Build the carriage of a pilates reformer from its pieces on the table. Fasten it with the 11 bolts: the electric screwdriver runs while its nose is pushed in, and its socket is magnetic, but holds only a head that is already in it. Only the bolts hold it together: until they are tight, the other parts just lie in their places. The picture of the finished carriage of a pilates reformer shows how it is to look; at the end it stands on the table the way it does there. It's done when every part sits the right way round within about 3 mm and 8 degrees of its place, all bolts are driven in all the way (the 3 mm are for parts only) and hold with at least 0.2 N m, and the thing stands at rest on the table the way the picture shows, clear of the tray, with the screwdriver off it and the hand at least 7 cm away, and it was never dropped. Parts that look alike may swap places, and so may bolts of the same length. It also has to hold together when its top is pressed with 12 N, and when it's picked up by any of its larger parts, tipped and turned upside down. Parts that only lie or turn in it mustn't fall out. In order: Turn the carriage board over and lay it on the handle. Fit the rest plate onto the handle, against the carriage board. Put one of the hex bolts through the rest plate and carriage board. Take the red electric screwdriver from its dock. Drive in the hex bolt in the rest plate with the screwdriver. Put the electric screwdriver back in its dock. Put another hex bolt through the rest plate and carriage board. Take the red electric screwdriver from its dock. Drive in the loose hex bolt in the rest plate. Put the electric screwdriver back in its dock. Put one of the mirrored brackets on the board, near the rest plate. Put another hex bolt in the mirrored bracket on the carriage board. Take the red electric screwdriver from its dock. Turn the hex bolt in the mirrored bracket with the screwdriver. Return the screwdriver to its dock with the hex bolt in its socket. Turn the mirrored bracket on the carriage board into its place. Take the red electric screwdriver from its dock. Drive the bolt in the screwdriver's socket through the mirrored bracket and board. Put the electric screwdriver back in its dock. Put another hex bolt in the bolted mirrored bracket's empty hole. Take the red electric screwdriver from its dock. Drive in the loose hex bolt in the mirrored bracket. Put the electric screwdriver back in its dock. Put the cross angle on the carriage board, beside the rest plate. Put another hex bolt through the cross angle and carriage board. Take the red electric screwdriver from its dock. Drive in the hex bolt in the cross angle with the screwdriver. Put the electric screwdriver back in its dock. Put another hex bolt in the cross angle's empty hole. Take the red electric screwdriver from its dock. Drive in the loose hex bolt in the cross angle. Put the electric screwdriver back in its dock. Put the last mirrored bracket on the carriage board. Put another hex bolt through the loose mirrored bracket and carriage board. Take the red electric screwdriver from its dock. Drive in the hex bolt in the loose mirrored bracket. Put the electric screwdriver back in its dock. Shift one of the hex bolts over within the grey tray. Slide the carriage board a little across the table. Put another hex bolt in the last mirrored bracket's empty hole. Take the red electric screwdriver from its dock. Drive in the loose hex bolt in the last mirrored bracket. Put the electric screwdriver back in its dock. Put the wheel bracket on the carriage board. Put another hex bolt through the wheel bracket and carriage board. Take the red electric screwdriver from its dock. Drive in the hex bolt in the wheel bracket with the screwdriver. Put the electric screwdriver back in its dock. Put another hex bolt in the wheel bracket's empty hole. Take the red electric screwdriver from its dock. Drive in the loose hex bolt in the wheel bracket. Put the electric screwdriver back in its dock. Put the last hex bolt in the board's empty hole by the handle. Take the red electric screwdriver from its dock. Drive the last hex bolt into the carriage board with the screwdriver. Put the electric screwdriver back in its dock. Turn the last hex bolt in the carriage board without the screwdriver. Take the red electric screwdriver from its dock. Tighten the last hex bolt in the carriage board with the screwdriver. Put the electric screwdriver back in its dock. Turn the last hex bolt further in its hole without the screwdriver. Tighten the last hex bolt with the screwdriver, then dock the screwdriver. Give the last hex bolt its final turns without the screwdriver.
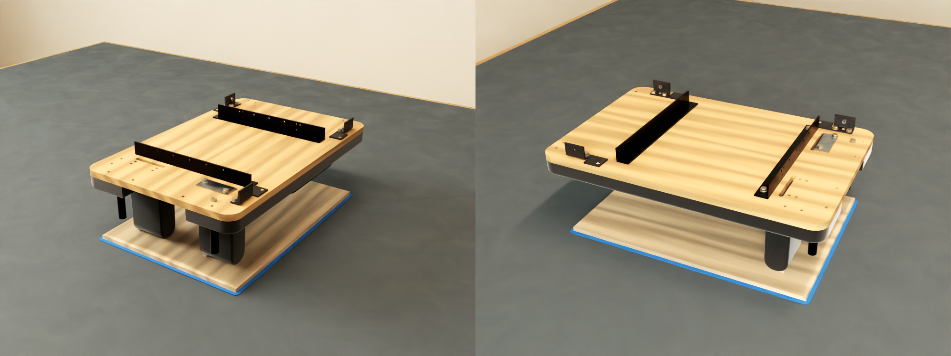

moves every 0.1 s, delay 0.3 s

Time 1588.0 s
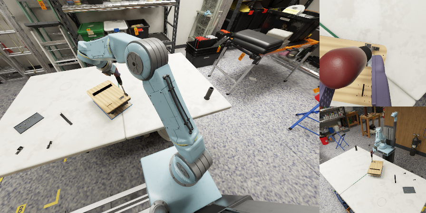C552 R440596390526585545592492462042e493537323

R499497504497500501500
R499497505497500501500
R499497504497500501500
R499498502
hold
